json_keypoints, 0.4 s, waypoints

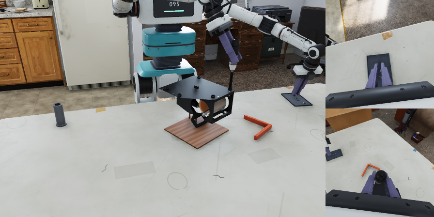R 577 132 323, 38 40 -83, 72 -69 0, 30. L 360 620 34, -32 3 -95, 8 100 0, 11. Base. Camera 1528 -378 659, -86 20 -47, 23 97 0
{"right": {"points": [531.4, 84.5, 423.0, 559.5, 149.5, 322.9, 595.3, 114.9, 323.0]}, "left": {"points": [398.2, 617.2, 147.9, 361.6, 635.6, 34.0, 359.1, 604.9, 34.1]}, "base": [0.0, 0.0, 0.000]}

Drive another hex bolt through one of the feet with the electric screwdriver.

{"right": {"points": [531.0, 84.9, 416.7, 569.4, 139.7, 316.6, 584.4, 125.1, 316.5]}, "left": {"points": [398.6, 617.3, 147.6, 361.9, 635.6, 33.7, 359.4, 605.0, 33.8]}, "base": [-0.4, 0.0, 0.000]}
